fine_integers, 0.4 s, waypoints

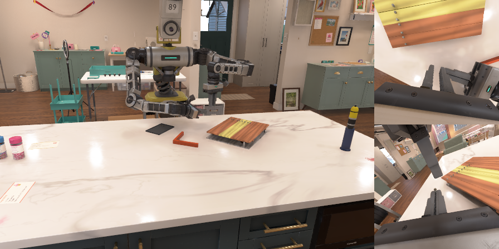R 363 151 102, -37 91 -22, 93 33 -17, 2. L 368 195 144, 0 0 -100, 38 -93 0, 15. Base. Camera 1789 -300 559, -91 22 -34, 23 97 2
36321,15075,10160,-11645,-14326,-7172,169,36785,19455,14409,30809,6005,-63,1505,0,0,0

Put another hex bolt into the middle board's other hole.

35602,17932,9909,-10154,-14949,-8687,0,36795,19477,14411,30801,6009,-63,1505,4,2,3
